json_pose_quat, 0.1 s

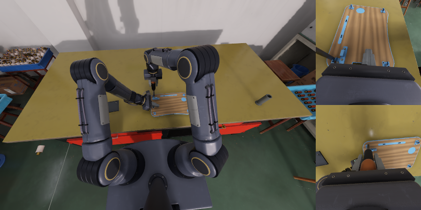R 544 -19 155, 2 1 -100, 0 -100 -1, 34. L 445 -38 26, 0 -78 -63, -100 0 0, 0. Base. Camera 40 -5 719, 51 -5 -86, -9 -100 0
{"right": {"position": [0.544, -0.019, 0.155], "rotation": [0.003, -1.000, 0.001, -0.009], "gripper": 0.034}, "left": {"position": [0.445, -0.038, 0.026], "rotation": [0.304, 0.641, -0.636, 0.303], "gripper": 0.000}, "base": [0.000, 0.000, 0.000]}

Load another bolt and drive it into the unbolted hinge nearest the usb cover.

{"right": {"position": [0.544, -0.019, 0.167], "rotation": [0.003, -1.000, 0.001, -0.006], "gripper": 0.024}, "left": {"position": [0.444, -0.038, 0.020], "rotation": [0.301, 0.643, -0.638, 0.298]}}
